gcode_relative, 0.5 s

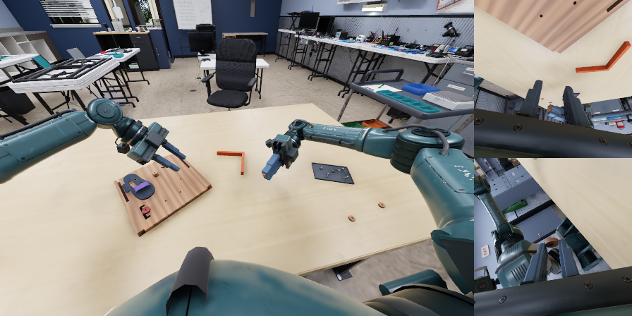R 416 -179 139, -60 75 -27, -1 -35 -94, 19. L 496 86 164, -10 -62 -78, 87 -43 23, 34. Base. Head -12 42. Camera 112 -17 498, 73 -16 -67, -21 -98 0

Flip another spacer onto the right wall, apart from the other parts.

T1 G91 G1 X-9.4 Y52.2 Z29.1 A31.3 B-8.2 C-10.0 S0.0
T2 G91 G1 X-50.1 Y-58.7 Z27.7 A-17.6 B8.9 C2.7 S33.7
